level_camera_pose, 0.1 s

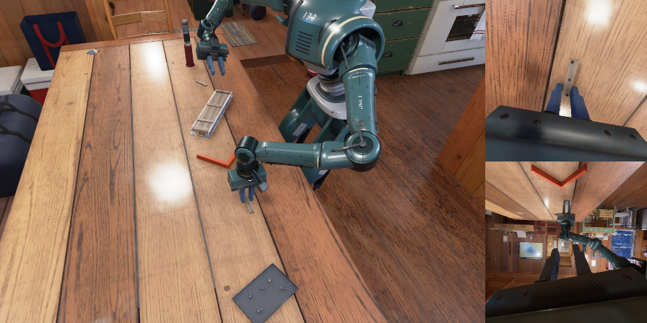R -90 559 1043, 25 34 -91, 91 25 34, 26. L 10 809 670, -1 100 0, -96 -1 -29, 17. Base. Camera 822, 0 69 72, 100 0 0
R477640511525534409591525534026 L502702417499600500404499471017 B500500500

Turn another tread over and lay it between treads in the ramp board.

L502702418499600500404499470009
